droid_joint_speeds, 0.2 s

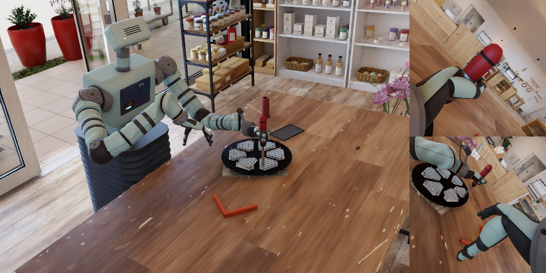R joints 71 49 -36 110 94 -101 60, 542 -100 217, 1 0 -100, 82 57 1, 81, tips 13 -11 103, 18 87 105, 3 89 105. L joints 47 11 -7 79 34 -27 93, 724 76 192, 50 -86 4, -86 -50 10, 0, tips 30 -53 86, 16 -31 58, 5 -31 57. Torso joints 184. Base. Camera 1442 -1170 1007, -55 68 -48, 80 60 -7

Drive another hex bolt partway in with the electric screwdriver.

[0.00, -0.01, 0.00, -0.01, 0.00, 0.00, -0.01, 0.00, 0.000, 0.000, 0.000, 0.000, 0.000, 0.000, 0.000, 0.000, 0.000, -0.02, 0.00, -0.01, -0.02, 0.01, 0.06, -0.02, 1.00, 0.000, 0.000, 0.000, 0.000, 0.000, 0.000, 0.000, 0.000, 0.000, 0.000, 0.000, 0.000, 0.00]
